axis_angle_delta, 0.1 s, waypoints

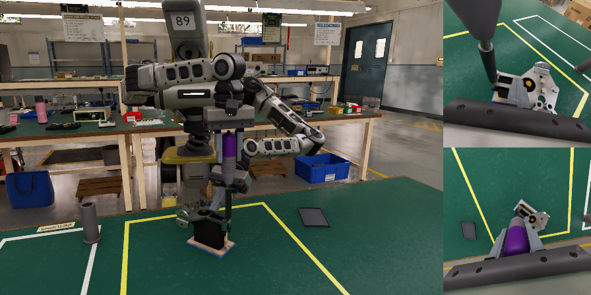R 515 72 1019, 0 0 -100, 17 -98 0, 36. L 479 39 863, 62 -52 -59, -64 -77 -1, 0. Base. Camera 1174 -16 1234, -95 10 -28, 11 99 -1

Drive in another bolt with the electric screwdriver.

right position: 0.0 0.0 -0.6; rotation: 0.11 0.08 0.99 0.4; gripper: 2.6
left position: -0.1 0.1 -1.0; rotation: 0.40 0.92 -0.01 2.2
base: 0.0 0.0 0.0
